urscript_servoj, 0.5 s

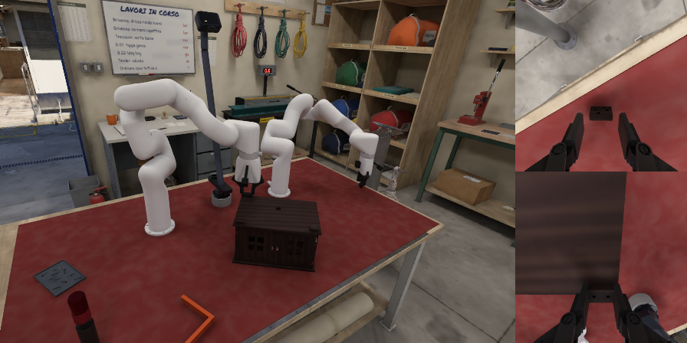R joints 43 -17 13 138 4 59 93, 266 -14 206, 1 0 -100, -63 -77 0, 32. L joints 53 -46 -115 116 -53 55 25, 244 803 49, 0 0 -100, 85 -53 0, 47. Camera 1110 -556 762, -74 52 -42, 55 83 5
servoj([0.7489, -0.2926, 0.2305, 2.4005, 0.0735, 1.0266, 1.6185]) # right
rq_move(162) # right
servoj([0.9196, -0.8046, -2.0023, 2.0218, -0.9322, 0.9640, 0.4335]) # left
rq_move(120) # left

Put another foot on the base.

servoj([0.7472, -0.2849, 0.2314, 2.4033, 0.0716, 1.0165, 1.6183]) # right
rq_move(196) # right
